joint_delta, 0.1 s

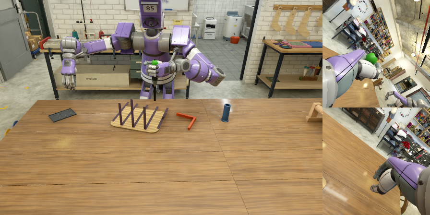R joints 84 67 -37 103 74 -77 13, 541 -332 1038, 1 0 -100, 97 26 1, 21, tips 15 29 124, 21 65 125, 4 65 125, -12 66 122. L joints 66 51 -33 124 58 -25 102, 521 45 1168, 10 -100 2, -100 -10 -2, 0, tips 35 -64 103, 20 -38 68, 5 -37 68, -10 -34 62. Torso joints 415. Base. Camera 1531 322 1547, -85 -15 -50, -18 98 2

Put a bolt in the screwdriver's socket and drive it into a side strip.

R499501501502501501501499t500500500i500500500m500500500r500500500 L502501500502500497501500t499498499i501491489m500492492r499491491 B515472500
